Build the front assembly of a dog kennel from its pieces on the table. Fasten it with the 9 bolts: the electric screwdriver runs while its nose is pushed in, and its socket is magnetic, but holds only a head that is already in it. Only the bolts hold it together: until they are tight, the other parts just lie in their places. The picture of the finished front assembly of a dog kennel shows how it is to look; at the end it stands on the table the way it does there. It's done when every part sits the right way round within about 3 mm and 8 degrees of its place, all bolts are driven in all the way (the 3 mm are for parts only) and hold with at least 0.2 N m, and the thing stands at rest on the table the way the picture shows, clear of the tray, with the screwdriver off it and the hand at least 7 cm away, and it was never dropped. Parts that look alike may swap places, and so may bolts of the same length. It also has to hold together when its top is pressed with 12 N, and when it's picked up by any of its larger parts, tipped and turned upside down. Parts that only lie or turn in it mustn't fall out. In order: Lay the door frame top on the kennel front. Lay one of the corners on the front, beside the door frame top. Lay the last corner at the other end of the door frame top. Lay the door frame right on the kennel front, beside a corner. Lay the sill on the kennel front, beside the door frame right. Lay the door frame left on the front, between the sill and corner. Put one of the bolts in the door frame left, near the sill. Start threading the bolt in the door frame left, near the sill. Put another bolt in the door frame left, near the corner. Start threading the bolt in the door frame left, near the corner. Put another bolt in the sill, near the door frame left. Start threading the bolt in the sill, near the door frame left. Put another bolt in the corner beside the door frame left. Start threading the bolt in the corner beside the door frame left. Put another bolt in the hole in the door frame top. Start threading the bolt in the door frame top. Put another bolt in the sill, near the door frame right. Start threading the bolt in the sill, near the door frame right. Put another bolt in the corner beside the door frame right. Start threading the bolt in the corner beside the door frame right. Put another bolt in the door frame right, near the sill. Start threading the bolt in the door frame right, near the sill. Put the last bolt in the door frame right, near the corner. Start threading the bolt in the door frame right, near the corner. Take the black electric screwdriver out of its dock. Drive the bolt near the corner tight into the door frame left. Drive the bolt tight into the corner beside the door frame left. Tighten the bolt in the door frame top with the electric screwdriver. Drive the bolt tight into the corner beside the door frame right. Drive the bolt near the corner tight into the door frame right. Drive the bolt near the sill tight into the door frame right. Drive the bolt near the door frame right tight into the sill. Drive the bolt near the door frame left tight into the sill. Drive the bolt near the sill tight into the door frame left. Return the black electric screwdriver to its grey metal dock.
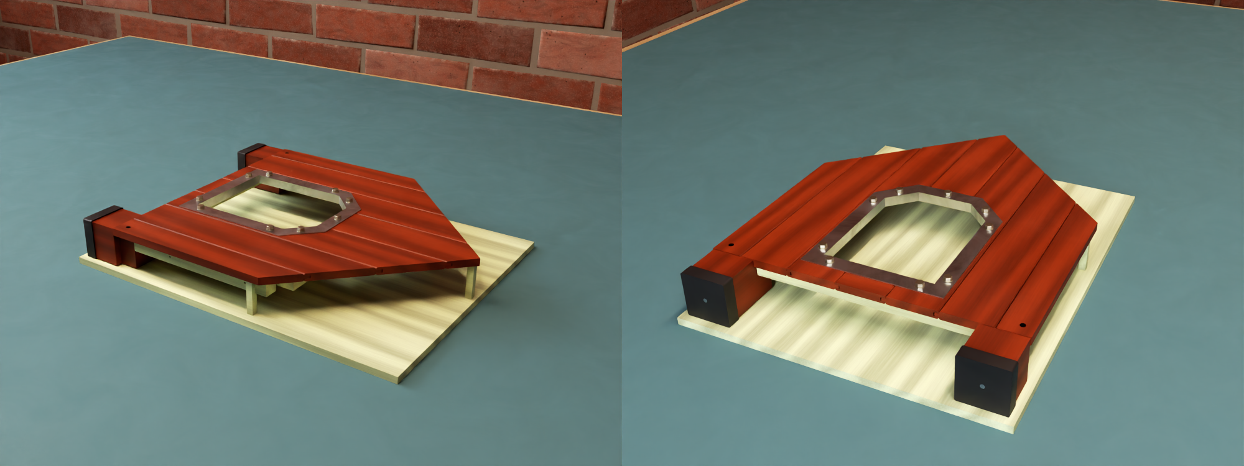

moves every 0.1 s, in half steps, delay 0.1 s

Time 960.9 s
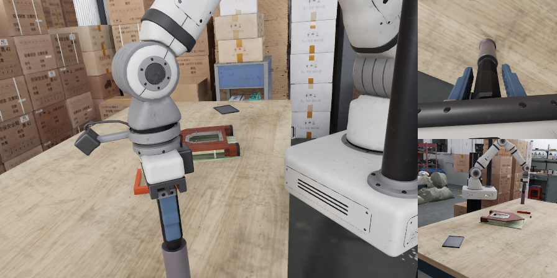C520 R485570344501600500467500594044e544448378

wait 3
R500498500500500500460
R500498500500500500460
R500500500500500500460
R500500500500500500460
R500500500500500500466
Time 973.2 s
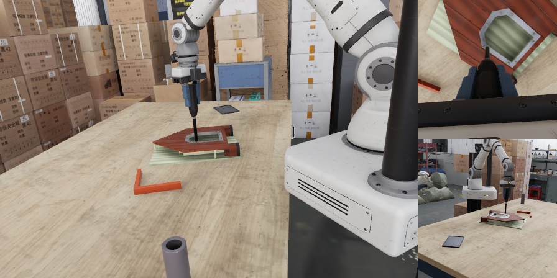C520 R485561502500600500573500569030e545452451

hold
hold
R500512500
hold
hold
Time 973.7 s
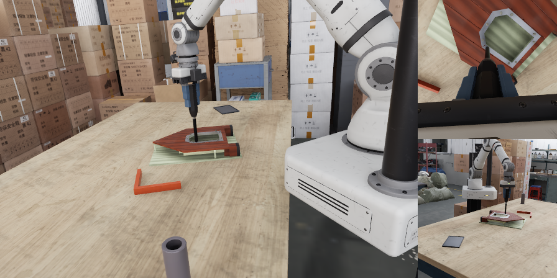C520 R485561502500600500573500569030e545453451

R500510500
hold
hold
hold
hold
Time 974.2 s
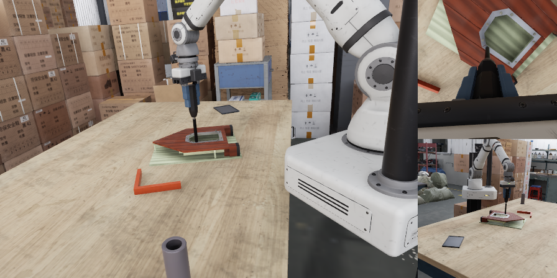C520 R485561502500600500573500569030e545453452

hold
hold
hold
hold
hold
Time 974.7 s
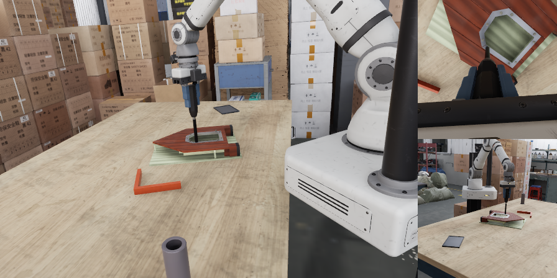C520 R485561502500600500573500569030e545453452

hold
hold
hold
hold
hold
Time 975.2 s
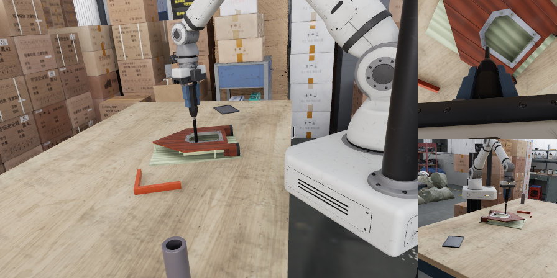C520 R485561502500600500572500569030e545453452

hold
hold
hold
hold
hold
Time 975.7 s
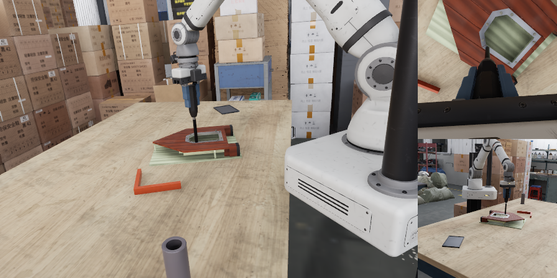C520 R485561502500600500573500569030e545453452

hold
hold
hold
hold
hold
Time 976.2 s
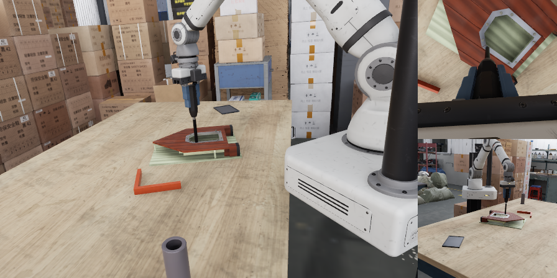C520 R485561502500600500573500569030e545453452

R500504500500498500500
R501500498
R501498498500496500500
R501498498
R500496500500498500500
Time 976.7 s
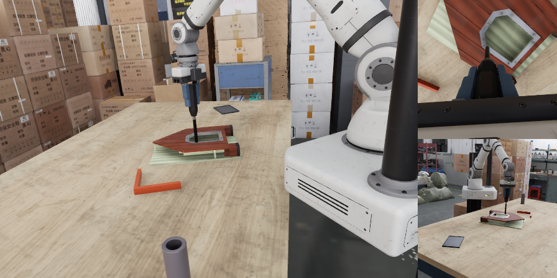C520 R485561502500600500571500570030e545452451

R500494500
R500492500
R501490498
hold
hold
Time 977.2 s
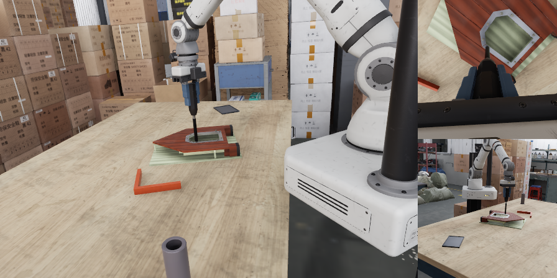C520 R485560502500600500571500570030e546452451

hold
R500498500
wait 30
R499494502
R495490504500502500500
R488488507
R476490510500504500500
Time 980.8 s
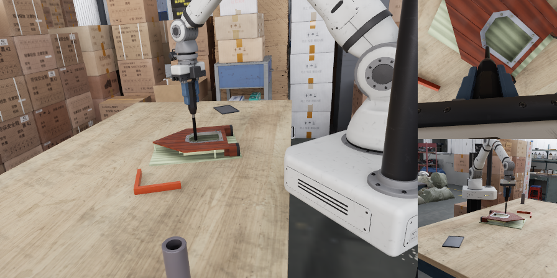C520 R484558503500600500572500570030e545452451

R473494511
R479500510
R491502506
hold
R500498500
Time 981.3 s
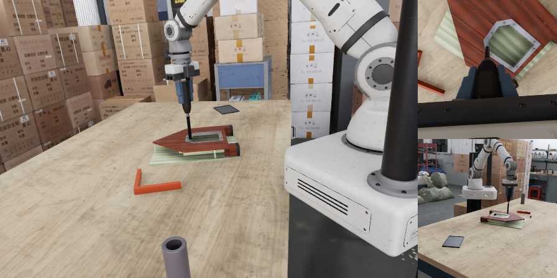C520 R479558505500600500573500569030e543455453

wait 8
R498500499
R499504497
R499506497
R501506498
R500506500
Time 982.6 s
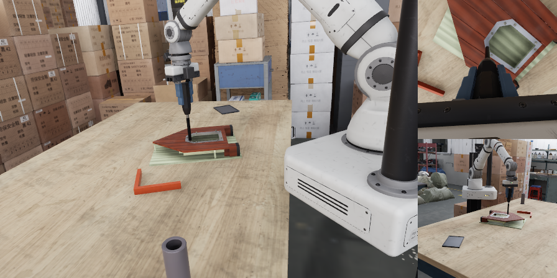C520 R479559504500600500573500569030e542455453

R500508500
R500510500
R500510500
R502512501
R500510500
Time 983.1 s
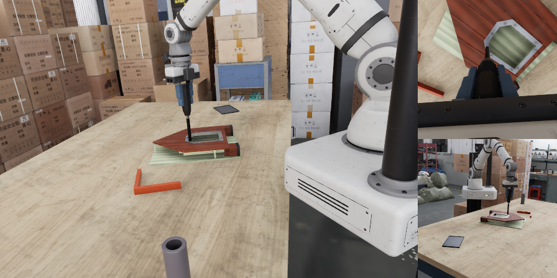C520 R479560504500600500572500569030e542456453

R500510500
R500510500
R501510498
R501512498
hold
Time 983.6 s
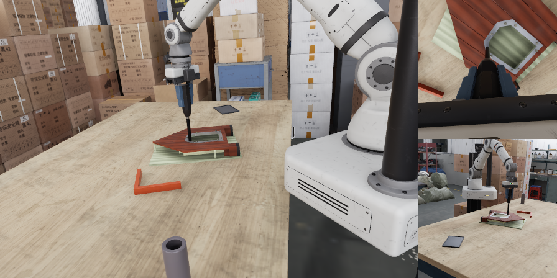C520 R479561504500600500573500569030e542456453

hold
hold
hold
hold
R500510500
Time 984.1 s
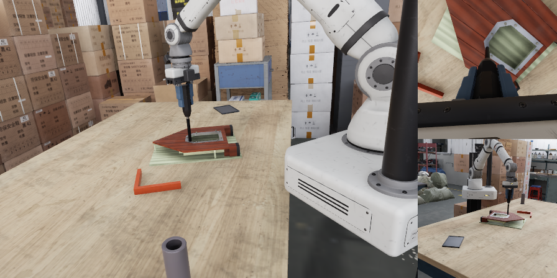C520 R479561504500600500573500569030e542456453

hold
hold
hold
hold
hold
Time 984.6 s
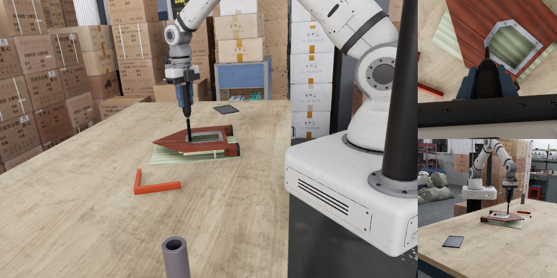C520 R479561504500600500573500569030e542456453

hold
hold
hold
hold
hold
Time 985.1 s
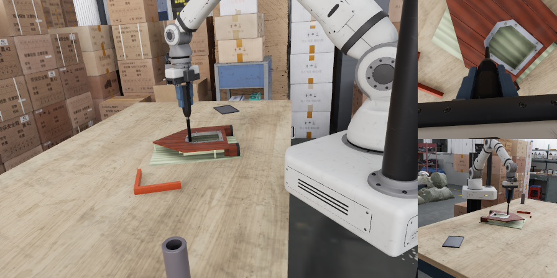C520 R479561504500600500572500570030e542456453

hold
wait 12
R501506498
R503502499499498502500
R501498498
R500496500500496500500
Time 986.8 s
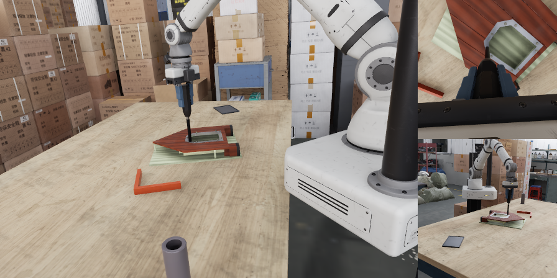C520 R479561504500600500572500569030e542456453

R498498499
R500496500
R500492500
R500490500
hold
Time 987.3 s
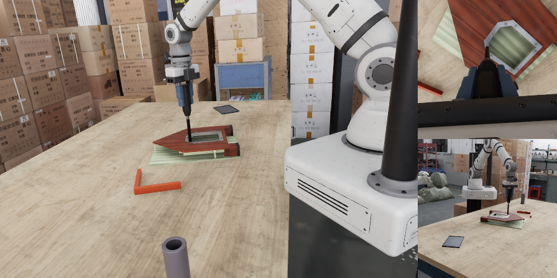C520 R479560504500600500571500571030e542456453

hold
hold
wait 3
R498492503
R496486509500502500500
R490484525500504500500
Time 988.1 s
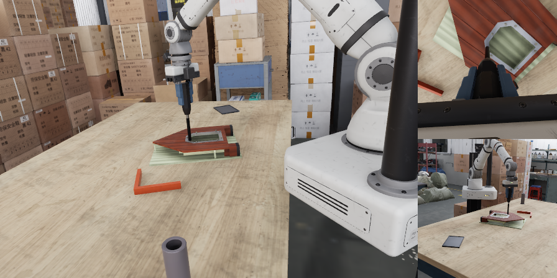C520 R479559505500600500571500571030e542455453

R486488539500504500500
R485496540
R490502529
R497502515
hold
